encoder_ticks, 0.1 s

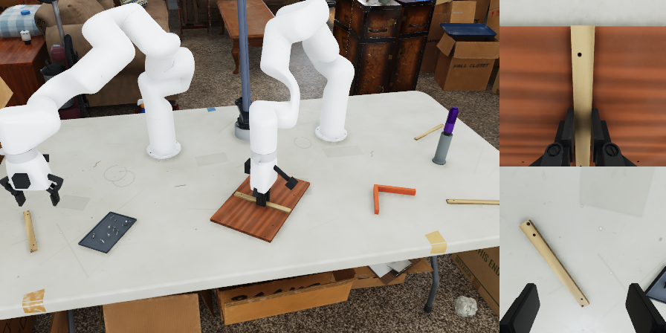R joints 17 38 -68 117 44 56 116, 420 -680 94, 0 0 -100, 18 98 0, 89. L joints 80 35 -40 112 32 44 74, 450 -33 36, 1 1 -100, 79 -62 0, 17. Camera 1471 -266 861, -81 15 -56, 18 98 0
2241,2482,1273,3376,2544,2686,3368,89,2959,2450,1595,3326,2407,2545,2886,17

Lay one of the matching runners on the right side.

2241,2482,1273,3376,2544,2686,3368,89,2959,2450,1595,3326,2407,2545,2885,31
